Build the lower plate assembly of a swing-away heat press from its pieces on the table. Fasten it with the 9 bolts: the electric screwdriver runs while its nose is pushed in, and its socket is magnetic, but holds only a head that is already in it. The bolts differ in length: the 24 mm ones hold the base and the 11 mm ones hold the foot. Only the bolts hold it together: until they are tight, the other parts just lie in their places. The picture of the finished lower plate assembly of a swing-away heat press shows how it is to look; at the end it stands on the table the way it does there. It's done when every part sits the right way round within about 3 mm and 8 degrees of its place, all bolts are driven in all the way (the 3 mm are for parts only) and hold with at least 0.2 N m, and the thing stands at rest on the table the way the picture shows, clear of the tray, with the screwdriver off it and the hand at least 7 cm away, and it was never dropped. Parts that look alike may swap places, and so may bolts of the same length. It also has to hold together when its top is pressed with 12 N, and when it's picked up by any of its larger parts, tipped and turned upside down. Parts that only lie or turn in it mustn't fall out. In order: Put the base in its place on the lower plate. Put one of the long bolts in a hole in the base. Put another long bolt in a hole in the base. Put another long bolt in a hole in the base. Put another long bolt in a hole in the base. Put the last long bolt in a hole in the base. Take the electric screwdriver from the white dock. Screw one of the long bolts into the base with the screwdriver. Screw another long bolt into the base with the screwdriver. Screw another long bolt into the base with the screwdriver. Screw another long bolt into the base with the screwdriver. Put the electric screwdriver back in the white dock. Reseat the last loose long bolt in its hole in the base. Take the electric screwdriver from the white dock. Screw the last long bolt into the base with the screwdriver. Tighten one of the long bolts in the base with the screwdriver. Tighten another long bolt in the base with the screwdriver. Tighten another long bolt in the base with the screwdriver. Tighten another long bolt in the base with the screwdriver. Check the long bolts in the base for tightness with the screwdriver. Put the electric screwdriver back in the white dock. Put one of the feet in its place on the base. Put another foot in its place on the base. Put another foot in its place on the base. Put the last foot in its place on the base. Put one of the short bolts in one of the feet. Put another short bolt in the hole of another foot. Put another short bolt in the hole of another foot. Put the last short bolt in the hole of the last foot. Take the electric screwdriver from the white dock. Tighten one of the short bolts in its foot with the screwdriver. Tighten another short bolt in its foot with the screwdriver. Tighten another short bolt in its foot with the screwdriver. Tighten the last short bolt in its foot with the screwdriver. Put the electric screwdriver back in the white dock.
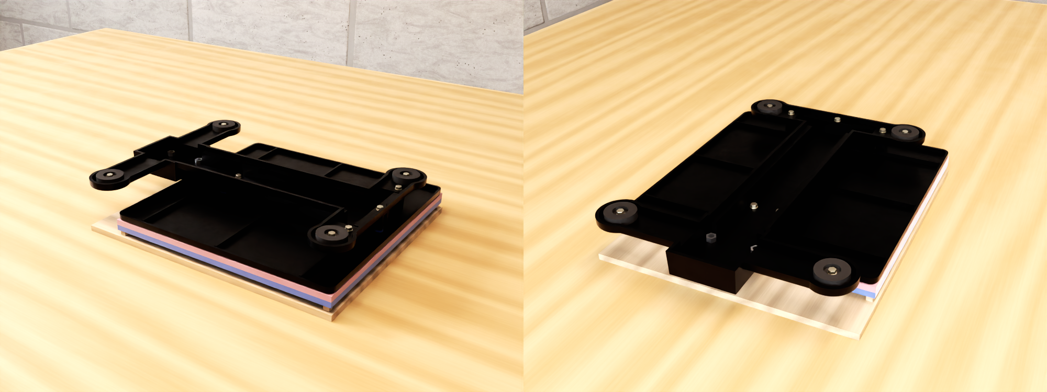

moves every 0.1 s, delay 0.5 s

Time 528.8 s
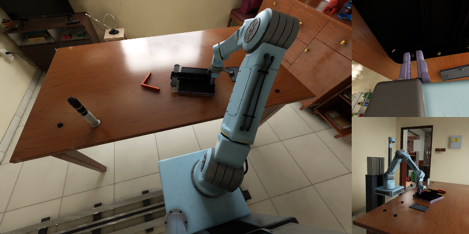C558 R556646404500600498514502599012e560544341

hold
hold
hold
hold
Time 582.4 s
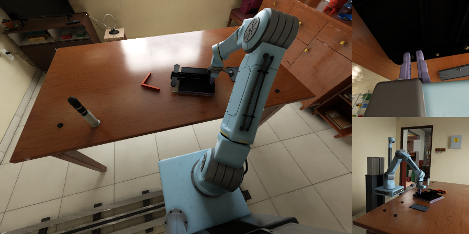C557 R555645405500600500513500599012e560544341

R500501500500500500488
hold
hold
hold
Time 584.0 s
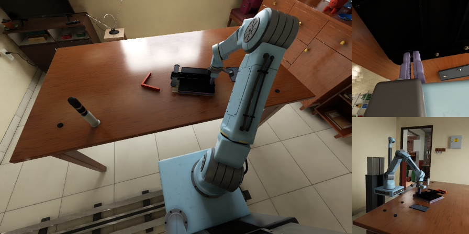C558 R555645405500600500513500599006e560544341

hold
hold
hold
hold
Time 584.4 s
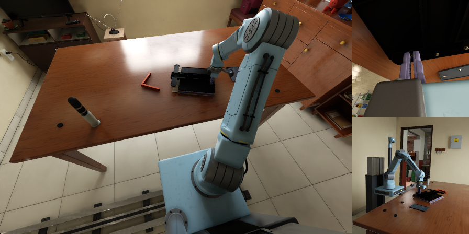C558 R555645405500600500513500599006e560544341

hold
hold
hold
hold
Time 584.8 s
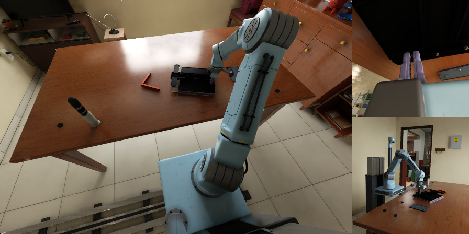C558 R555645405500600500513500599006e560544341

hold
hold
hold
hold
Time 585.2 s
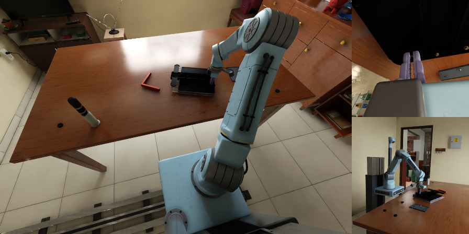C558 R555645405500600500513500599006e560544341

hold
hold
hold
hold
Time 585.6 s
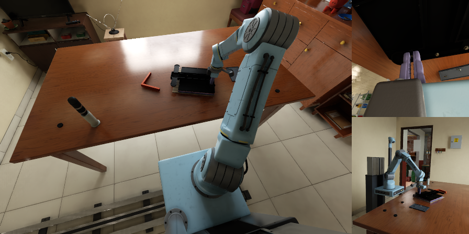C558 R555645405500600500513500599006e560544341

hold
hold
hold
hold
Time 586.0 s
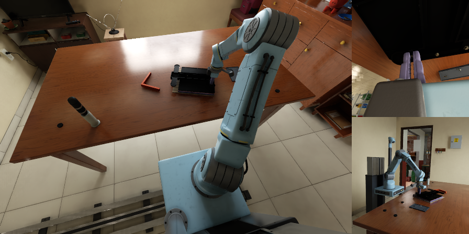C558 R555645405500600500513500599006e560544341

hold
hold
hold
hold
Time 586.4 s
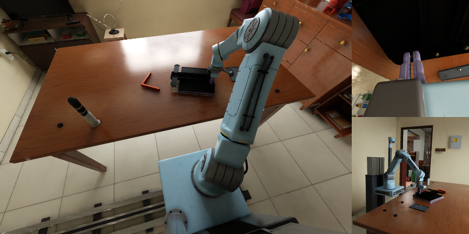C558 R555645405500600500513500599006e560544341

hold
hold
hold
hold
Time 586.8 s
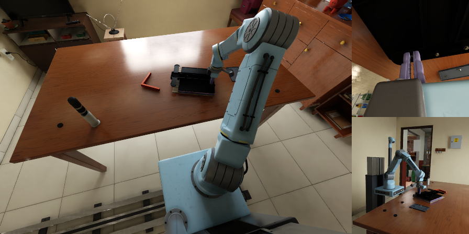C558 R555645405500600500513500599006e560544341

hold
hold
hold
hold
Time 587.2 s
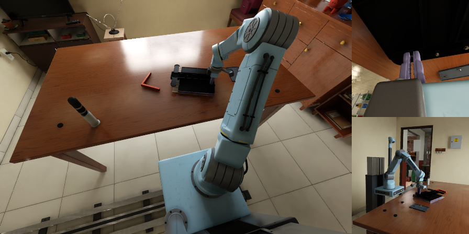C558 R555645405500600500513500599006e560544341

hold
hold
hold
hold
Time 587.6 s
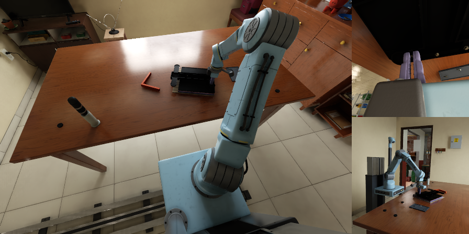C558 R555645405500600500513500599006e560544341

hold
hold
hold
hold
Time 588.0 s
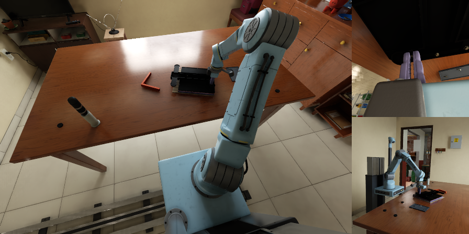C558 R555645405500600500513500599006e560544341

hold
hold
hold
hold
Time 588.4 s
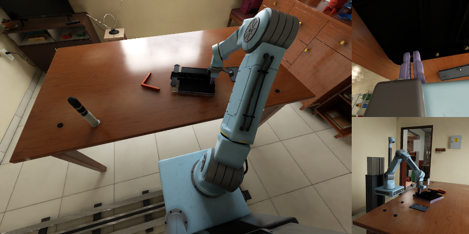C558 R555645405500600500513500599006e560544341

hold
hold
hold
hold
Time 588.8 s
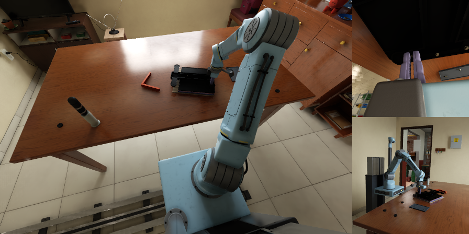C558 R555645405500600500513500599006e560544341

hold
hold
hold
hold
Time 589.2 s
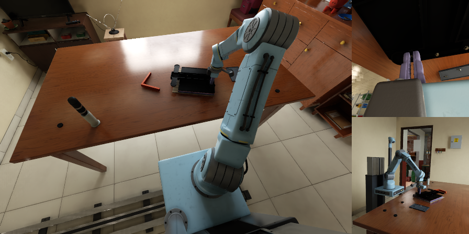C558 R555645405500600500513500599006e560544341

hold
R500500500500500498500
R500500501500500496500
R500500501499500494500
